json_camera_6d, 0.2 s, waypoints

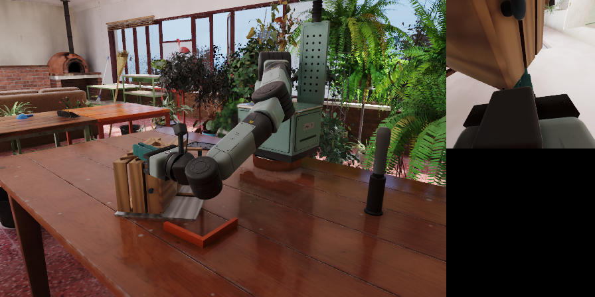R -216 3 825, -78 -28 56, -62 25 -74, 6. Camera 1165, -1 -96 -27
{"arm": {"position": [-0.216, 0.003, 0.825], "rotation": [-0.063, 0.926, 0.371, -0.621, 0.255, -0.741], "gripper": 0.006}}

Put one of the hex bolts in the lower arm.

{"arm": {"position": [-0.216, 0.006, 0.826], "rotation": [-0.063, 0.926, 0.371, -0.621, 0.255, -0.741], "gripper": 0.000}}
